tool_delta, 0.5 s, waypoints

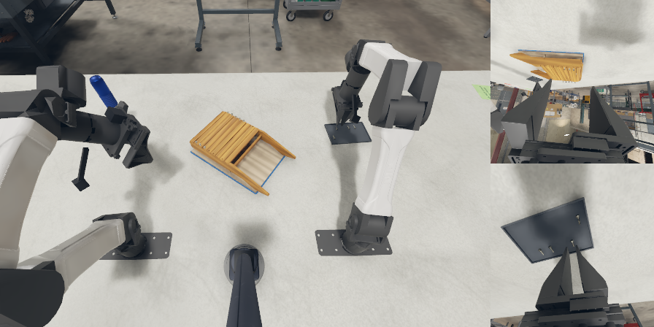R 344 591 563, -1 100 4, -100 -1 1, 14. L -263 452 332, 47 75 46, -67 -3 74, 70. Camera 1392, 0 84 55, 100 0 0

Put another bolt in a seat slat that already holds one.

R497500509500498500500 L500500500
